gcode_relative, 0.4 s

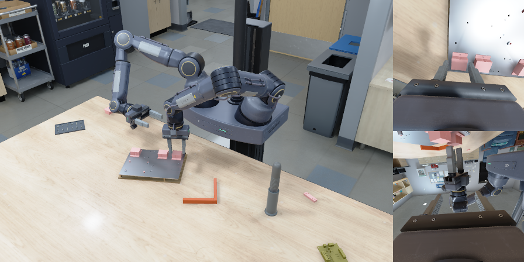R 351 -199 167, 0 100 0, -100 0 0, 79. L 353 -66 63, 0 1 -100, 50 -87 -1, 48. Base. Camera 1331 799 1007, -66 -51 -54, -60 80 -2

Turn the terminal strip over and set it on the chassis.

T2 G91 G1 X-13.7 Y55.8 Z18.9 A0.1 B-0.1 C13.3 S55.1
